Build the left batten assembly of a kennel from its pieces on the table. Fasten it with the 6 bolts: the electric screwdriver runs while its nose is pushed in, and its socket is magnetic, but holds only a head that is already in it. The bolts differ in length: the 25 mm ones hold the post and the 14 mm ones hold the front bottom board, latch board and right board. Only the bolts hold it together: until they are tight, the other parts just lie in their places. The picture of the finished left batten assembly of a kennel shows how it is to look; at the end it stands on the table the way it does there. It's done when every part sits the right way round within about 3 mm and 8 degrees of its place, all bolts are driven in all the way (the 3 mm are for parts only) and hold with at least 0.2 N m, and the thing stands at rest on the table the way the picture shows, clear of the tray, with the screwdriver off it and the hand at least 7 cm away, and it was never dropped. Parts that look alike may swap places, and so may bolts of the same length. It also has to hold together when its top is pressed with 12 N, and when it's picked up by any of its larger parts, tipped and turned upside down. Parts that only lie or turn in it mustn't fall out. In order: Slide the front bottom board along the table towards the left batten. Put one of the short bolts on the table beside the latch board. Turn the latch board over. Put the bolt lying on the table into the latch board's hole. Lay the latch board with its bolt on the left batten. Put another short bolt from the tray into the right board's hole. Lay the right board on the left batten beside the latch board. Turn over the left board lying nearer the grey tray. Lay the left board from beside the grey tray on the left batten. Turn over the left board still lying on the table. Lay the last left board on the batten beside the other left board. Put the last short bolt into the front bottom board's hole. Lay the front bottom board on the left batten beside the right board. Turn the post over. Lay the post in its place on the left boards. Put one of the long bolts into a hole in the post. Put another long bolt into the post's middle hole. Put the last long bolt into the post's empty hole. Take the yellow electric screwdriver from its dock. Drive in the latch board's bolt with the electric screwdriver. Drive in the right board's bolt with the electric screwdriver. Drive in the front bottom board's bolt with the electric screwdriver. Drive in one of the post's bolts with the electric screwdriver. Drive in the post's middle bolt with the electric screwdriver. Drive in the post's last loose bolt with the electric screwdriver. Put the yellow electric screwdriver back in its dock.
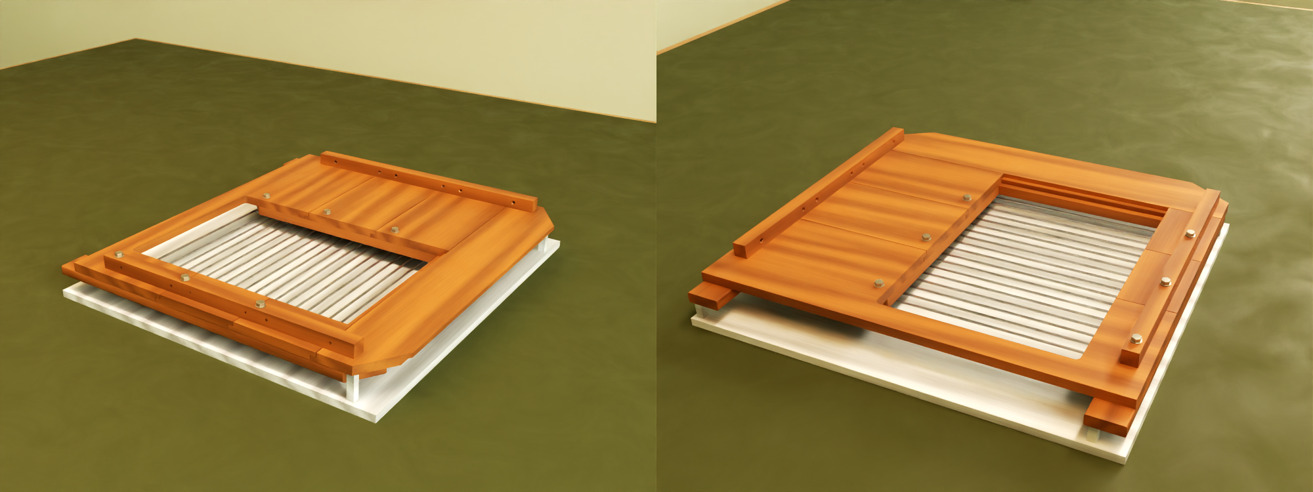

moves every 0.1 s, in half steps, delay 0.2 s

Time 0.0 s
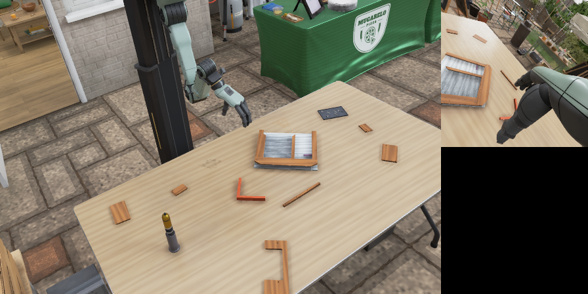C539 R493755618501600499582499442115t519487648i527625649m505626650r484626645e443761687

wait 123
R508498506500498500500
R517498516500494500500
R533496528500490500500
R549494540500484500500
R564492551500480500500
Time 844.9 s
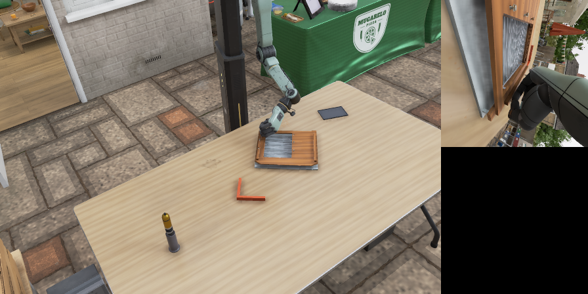C539 R523820671415552509495509401000t522547628i525563631m508552586r486548577e542756771

Rt500492500i499509500m500500502r500500502
Rt500494500r500500502
Rm499500502r500500502
Rt500500501
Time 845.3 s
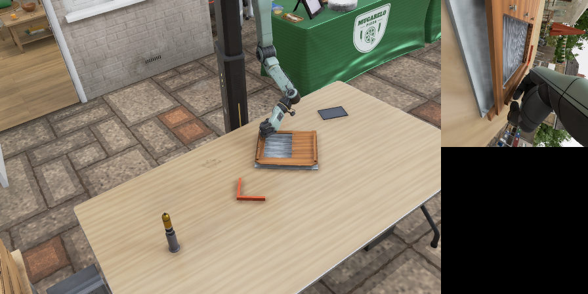C539 R523820671415552509495509401001t522541628i524570631m508552588r486548578e542756771

hold
R500498500t500501500
R502496499
R504490499
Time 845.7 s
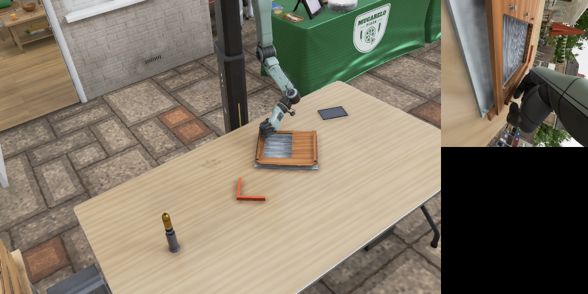C539 R523820671415552509495509401003t522540629i524572631m508552589r486548580e542756771

R506482500
R511476501499498498500
R513472501498496494500
R511474503497492482500
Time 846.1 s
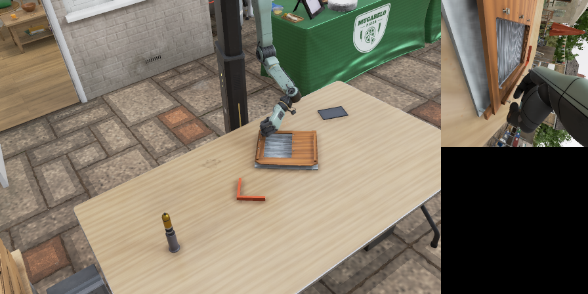C539 R524817671415552509495509401002t522541629i524572631m508552589r486548580e542756771

R512480507496486470500
R511484509494482464500
R511486509493480460500
R510490507492482465500
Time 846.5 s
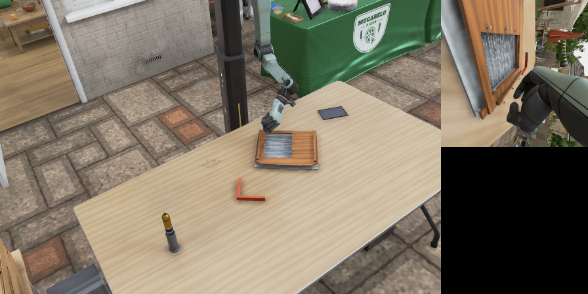C539 R528813671425566501505507400002t522541629i524572631m508552589r486548580e539756779

R507492504495488474500
R502496501498494486500
hold
hold
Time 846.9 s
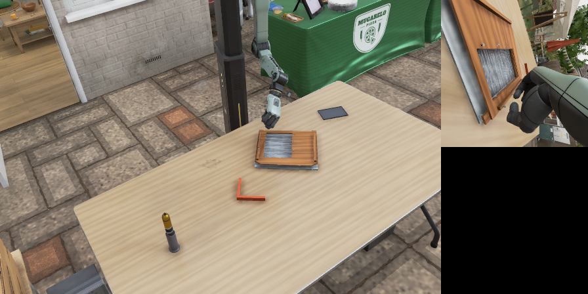C539 R530811672442581490517501402002t522541629i524572631m508552589r486548580e536756790

hold
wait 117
Rt506502501i500502500m500501501
Rt526512503i500507499m500503509r500501505
Rt547530496i502515498m499515525r498508517
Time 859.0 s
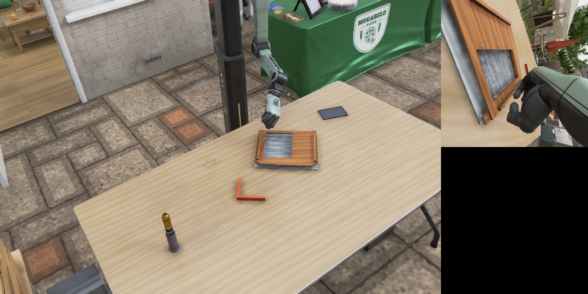C539 R530811672443582490518500402002t522541629i524572631m508552589r486548580e536756791

Rt551548481i504516497m499530535r497522533
Rt532558466i504513497m499542531r497535537
Rt509546468i504508497r498531525
Rt500523481i502507498m500517506r499519511
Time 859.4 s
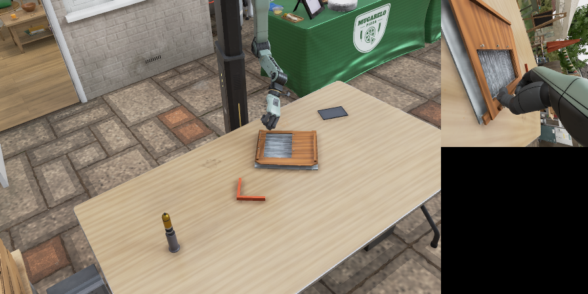C539 R530811672443582490517500402000t571569626i526586629m506567616r485556599e536756791

Rt495509493m500507501r500513504
Rt496502500
Rt497502501
Rt498501501
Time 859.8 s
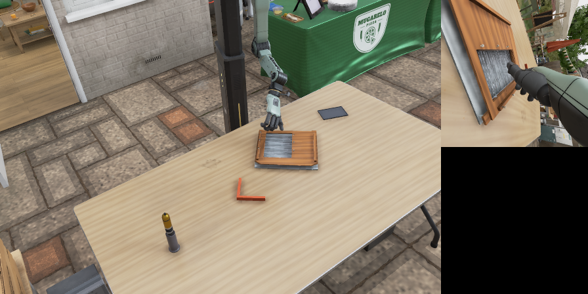C539 R530811672443582490517500402000t583612595i530596626m506598633r483587625e536756791

hold
hold
R501496498
R502488491498498501500
R500474479497498503500
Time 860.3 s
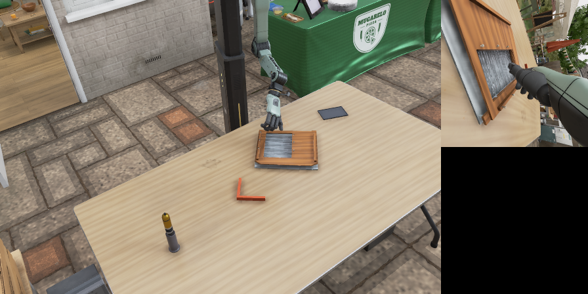C539 R530811672443582490518500402000t579615595i530597626m506601633r483594626e536756791

R499460465498498507500
R499446452498496509500
R498434442497496511500
R497428438497496511500
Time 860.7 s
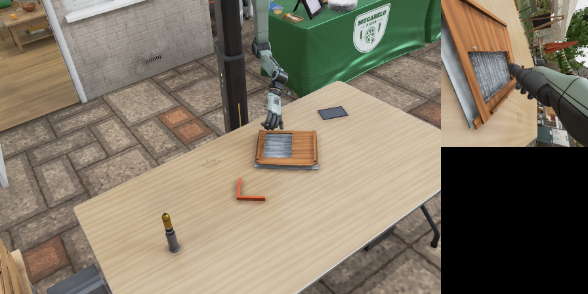C539 R530805668441580488519499402000t579615596i530597626m506601633r483594626e537756787

R499426436497494511500
R499426436495494512500
R497428437495496512500
R498428434495494512500
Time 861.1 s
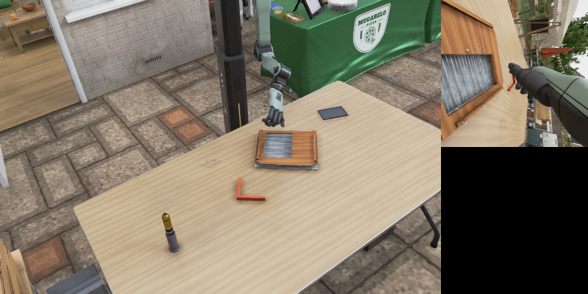C539 R530790654435574484523499403000t579615596i530597626m506601633r483594626e539756775

R498430434495494512500
R498430432493494512500
R498430432493494512500
R498432432493494512500
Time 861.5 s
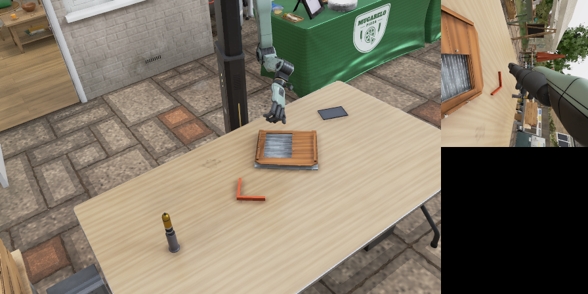C539 R529774639430568478527497404000t579615596i530597626m506601633r483594626e542755761

R497434430493494512500
R497434428493494512500
R497434430493494512500
R497434430493494512500
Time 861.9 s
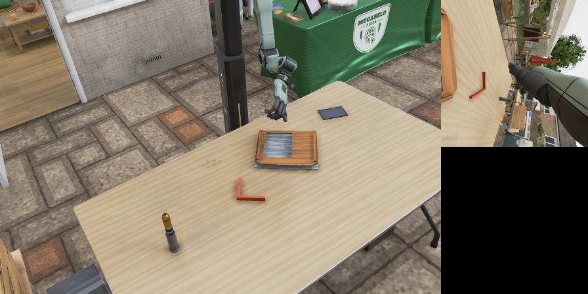C539 R529758624424559472531495405000t579615596i530597626m506601633r483594626e544751747

R495434429493494512500
R495434429493494512500
R497434428493492512500
R496436426491492513500
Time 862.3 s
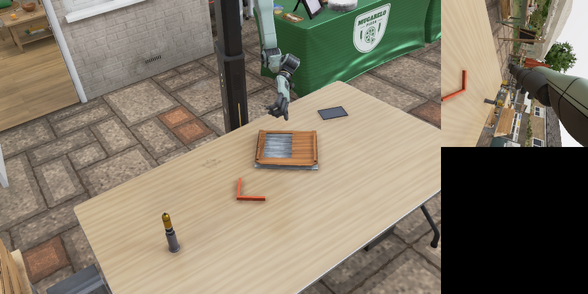C539 R528744607420550467535494407000t579615596i530597626m506601633r483594626e546744732

R496440424491492513500
R498444424491492513500
R498444426491492513500
R497448430491492511500
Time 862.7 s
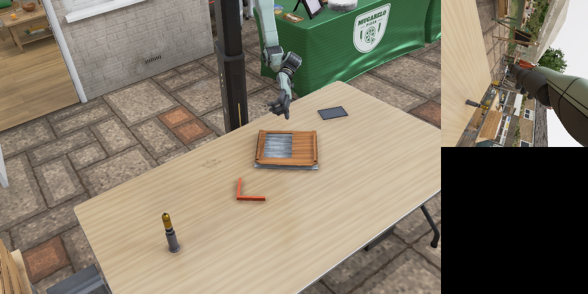C539 R527729591417540461540493409000t579615596i530597626m506601633r483594626e547735719

R497454438492492508500
R499464451494494508500
R499476467495496505500
R499486482497496503500
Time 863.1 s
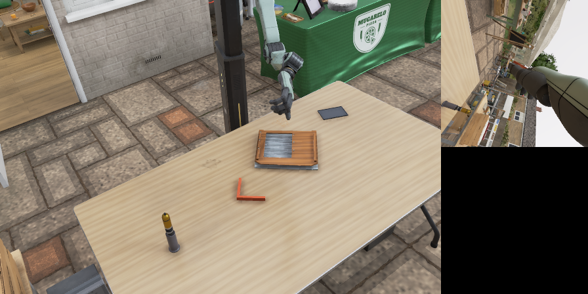C539 R526717575416531455545491411000t579615596i530597626m506601633r483594626e547725707

hold
hold
hold
hold
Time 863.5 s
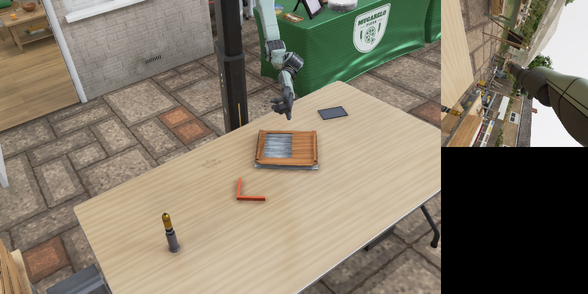C539 R526714569416527452547491412000t579615596i530597626m506601633r483594626e547721704

hold
hold
B499500501
R504500501 B493500504
R515500500500498500500 B483500510
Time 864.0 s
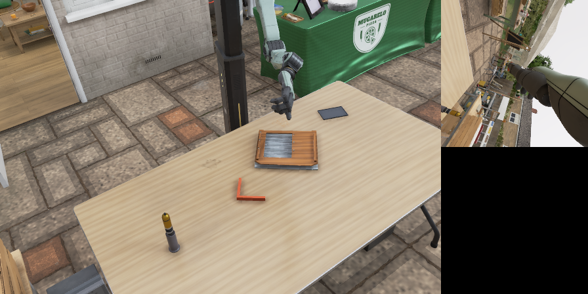C539 R526714570417527452547491412000t579615596i530597626m506601633r483594626e547722704

R523500500500496500500 B472500516
R526500503500496500500 B462499522
R528500505500496500500 B454499527
R528500505500496500500 B449499530
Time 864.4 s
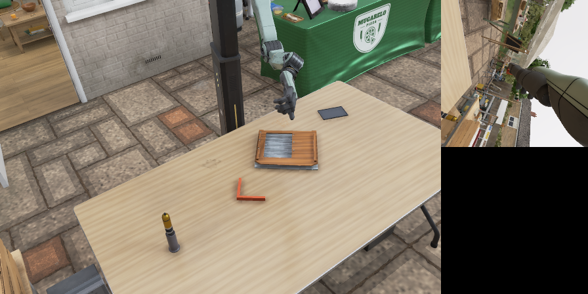C539 R529714568419527448552491415000t579615596i530597626m506601633r483594626e543722704

R522500504500496500500 B445498532
R519500503 B443498534
R511500501502498499500 B444498531
R498500499 B446498530
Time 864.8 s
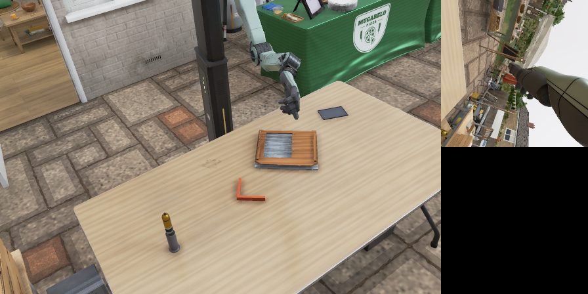C539 R533714566426526438562491422000t579615596i530597626m506601633r483594626e531723702

R493500498 B450499527
R491500496500502500500 B457499523
R484500494500504500500 B466499520
R484500496 B475499515
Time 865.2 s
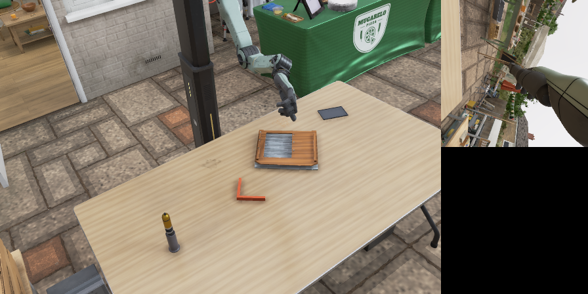C539 R529714562432527432569491428000t579615596i530597626m506601633r483594626e515723697

R479500493498504501500 B486500507
R470500490498506501500 B494500501
R470498490500506500500 B493500500
R480498495 B486500500
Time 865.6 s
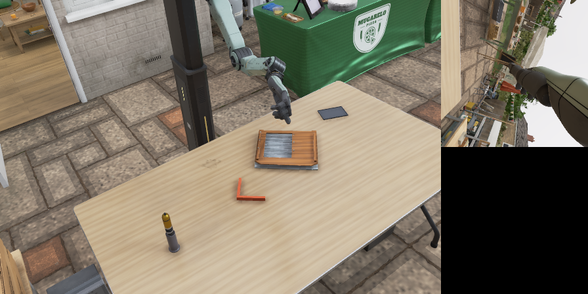C539 R523714558433527430570491429000t579615596i530597626m506601633r483594626e506722693

R486500496 B476500500
R484502496 B467500500
R489500497 B460500500
B454500500
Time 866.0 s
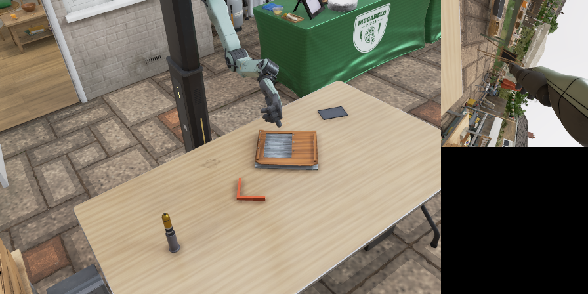C539 R512714552432527432568491427000t579615596i530597626m506601633r483594626e499721689

B449500500
B444500500
B441500500
B440500500
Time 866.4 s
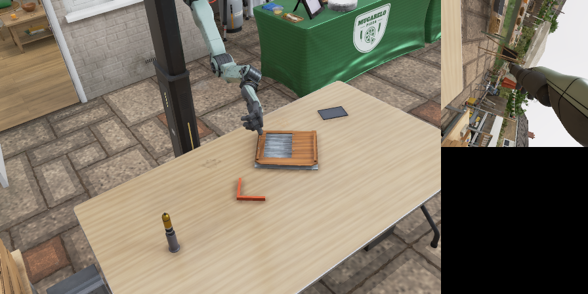C539 R495714544432527432568491427000t579615596i530597626m506601633r483594626e481722679

B440500501
B441500501
B444500500
B448500500
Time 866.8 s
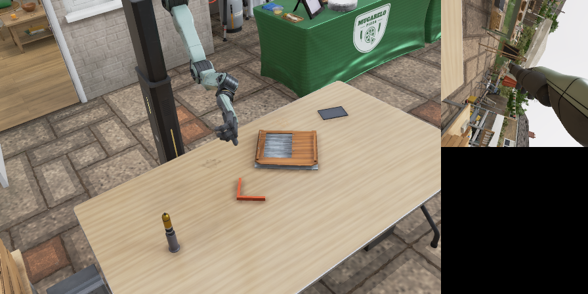C539 R469714530432527432568491428000t579615596i530597626m506601633r483594626e458722667

B454500500
B460500500
B467500500
B475500500
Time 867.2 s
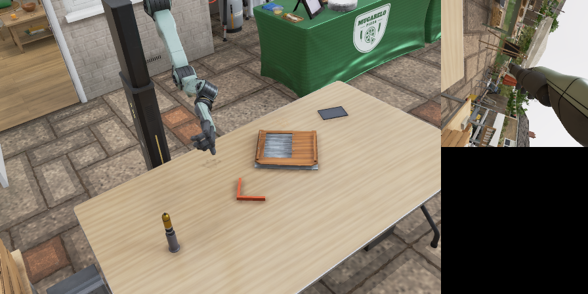C539 R451714520432527432568491428000t579615596i530597626m506601633r483594626e437722656

B484500500
B492500500
hold
hold
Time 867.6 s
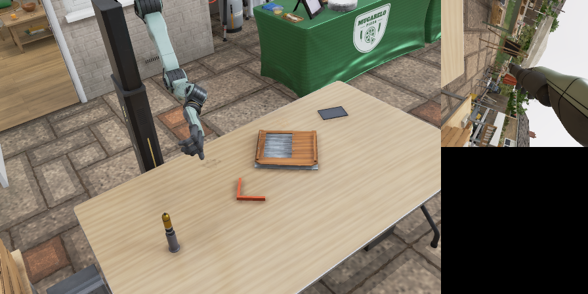C539 R441714515432527432568491428000t579615596i530597626m506601633r483594626e427722651

hold
hold
hold
hold
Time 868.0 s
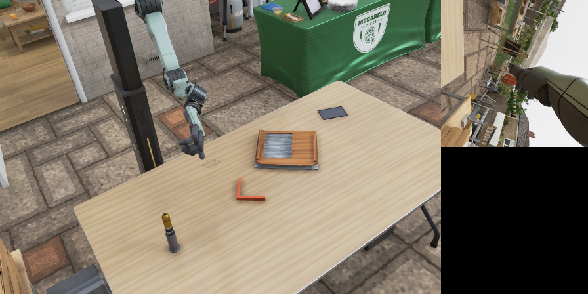C539 R441714515432527432568491428000t579615596i530597626m506601633r483594626e426722650

hold
hold
hold
hold
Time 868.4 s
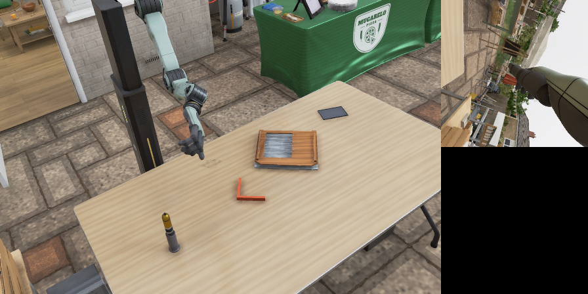C539 R441714515432527432568491428000t579615596i530597626m506601633r483594626e426722650

hold
hold
R500502500
R500508500
R500516500e500518500
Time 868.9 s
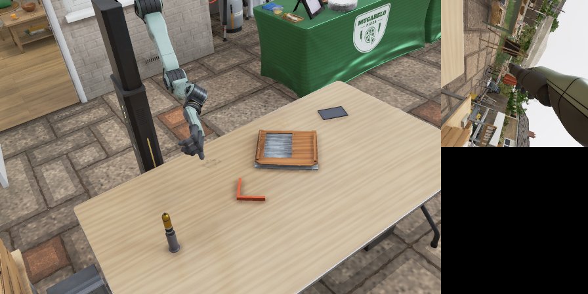C539 R441714515432527432568491428000t579615596i530597626m506601633r483594626e426722650

R501526502e500532500
R501534502e500538500
R500538500e500540500
R500548500e500548500
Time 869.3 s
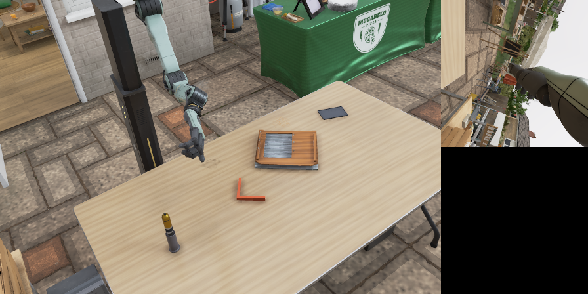C539 R441718515432527432568491428000t579615596i530597626m506601633r483594626e426725650

R500554500e500556500
R500558500e499564498
R500564500e501572498
R500568500e501582496
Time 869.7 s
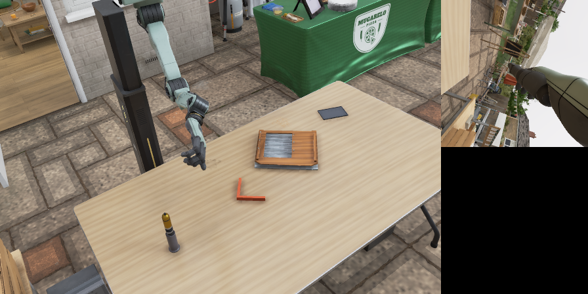C539 R441728515432527432568491428000t579615596i530597626m506601633r483594626e426735651

R500570500e502592493
R500570500e504600491
R499574498e504610486
R499574498e506620484
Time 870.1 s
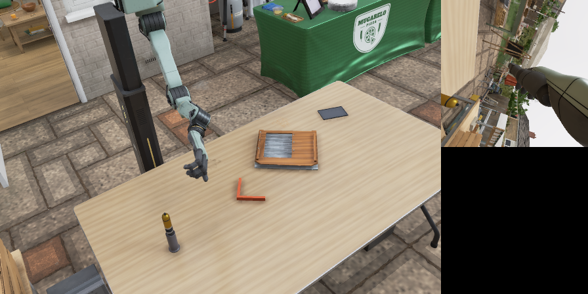C539 R441743515432527432569491428000t579615596i530597626m506601633r483594626e426746652

R501572498e509628481
R501568498e511636478
R501566498e512642476
R501562498e511646474
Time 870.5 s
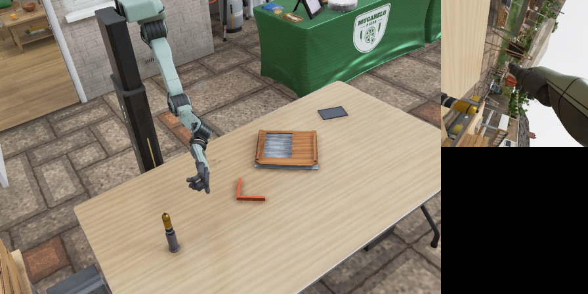C539 R441758515432527431569490428000t579615596i530597626m506601633r483594626e425758653

R501556496e513648472
R501550496e514648469
R501544496e514646469
R501536496e514640469
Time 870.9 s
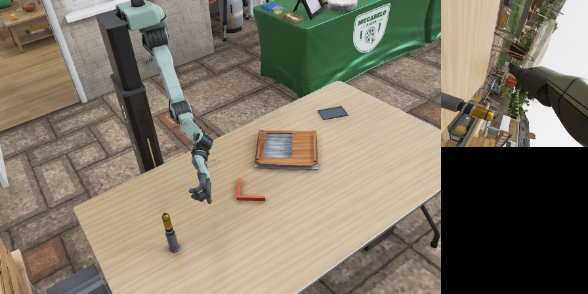C539 R441774516433527431569490429000t579615596i530597626m506601633r483594626e425769654

R501528496e514632469
R503520495e514620469
R503512495e515604471
Re513588473
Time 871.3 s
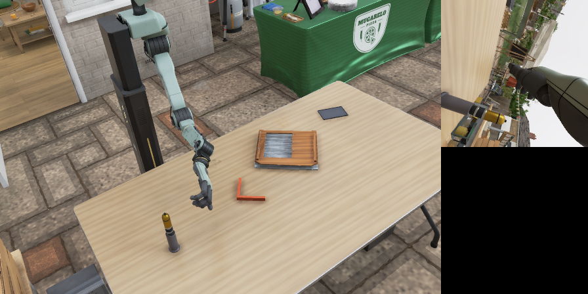C539 R440783516433527431569490429000t579615596i530597626m506601633r483594626e425779654

Re510572476
Re509556481
Re506542486
Re506528490
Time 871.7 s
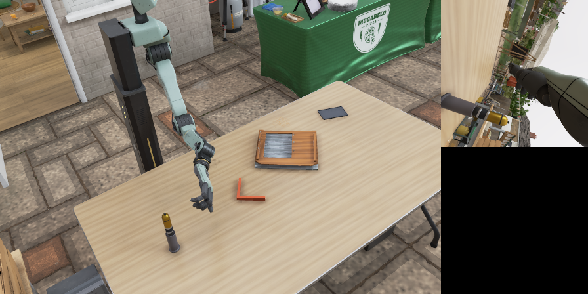C539 R441784515432527431569490428000t579615596i530597626m506601633r483594626e426787652

R500498500
hold
hold
hold
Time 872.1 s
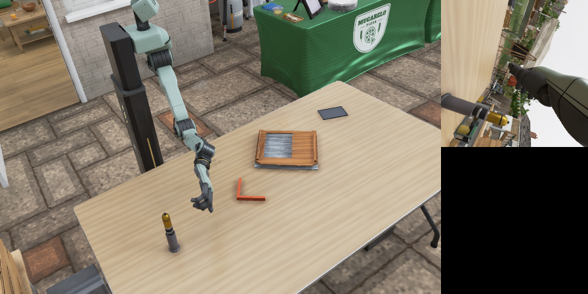C539 R441784515432527432568491428000t579615596i530597626m506601633r483594626e426792650

hold
hold
hold
hold
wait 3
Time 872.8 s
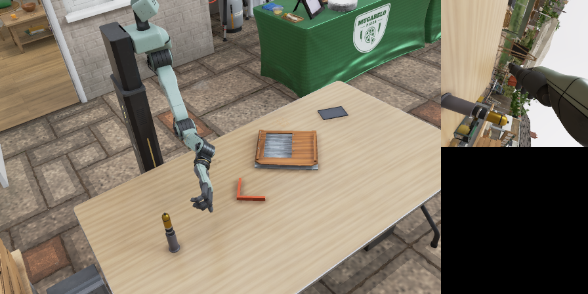C539 R441784515432527432568491428000t579615596i530597626m506601633r483594626e426792650

R498502501
R493506496
R485512490
R474520480
R463528473
R461530471
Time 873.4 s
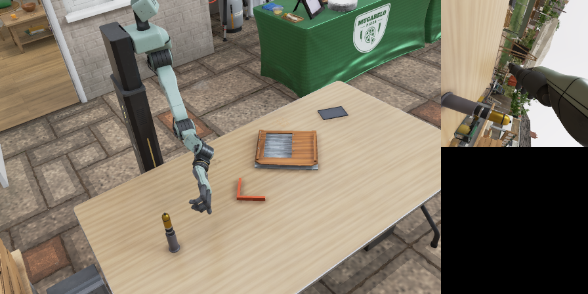C539 R438786513432527432568491428000t579615596i530597626m506601633r483594626e426792650

R461530471500500500500
R461524471502500499500
R461518473502500501500
R461514473502498501500
